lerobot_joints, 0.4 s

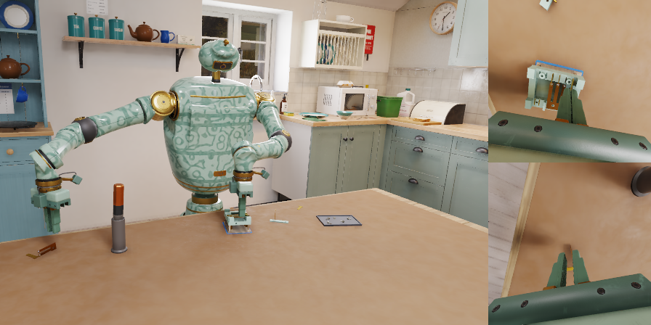R joints 33 74 -24 61 109 -98 -118, 405 -670 68, 3 2 -100, 82 58 4, 12. L joints 76 -10 -76 58 97 -113 -6, 511 -88 66, 1 1 -100, 96 -29 0, 0. Torso joints 276. Base. Camera 1618 -724 549, -84 49 -23, 49 87 4
{"right_j1.pos": 33.1, "right_j2.pos": 74.4, "right_j3.pos": -23.5, "right_j4.pos": 60.7, "right_j5.pos": 109.2, "right_j6.pos": -98.3, "right_j7.pos": -117.6, "right_grip.pos": 11, "left_j1.pos": 76.1, "left_j2.pos": -9.8, "left_j3.pos": -75.8, "left_j4.pos": 58.2, "left_j5.pos": 96.9, "left_j6.pos": -112.7, "left_j7.pos": -5.6, "left_grip.pos": 0, "t1.pos": 276.0, "forward.pos": 0.0, "left.pos": 0.0, "turn_left.pos": 0.0}

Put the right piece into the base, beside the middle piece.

{"right_j1.pos": 33.0, "right_j2.pos": 74.4, "right_j3.pos": -23.5, "right_j4.pos": 60.7, "right_j5.pos": 109.2, "right_j6.pos": -98.3, "right_j7.pos": -117.6, "right_grip.pos": 11, "left_j1.pos": 75.9, "left_j2.pos": -10.0, "left_j3.pos": -75.9, "left_j4.pos": 57.8, "left_j5.pos": 96.5, "left_j6.pos": -112.3, "left_j7.pos": -6.4, "left_grip.pos": 0, "t1.pos": 276.0, "forward.pos": 0.0, "left.pos": 0.0, "turn_left.pos": 0.0}
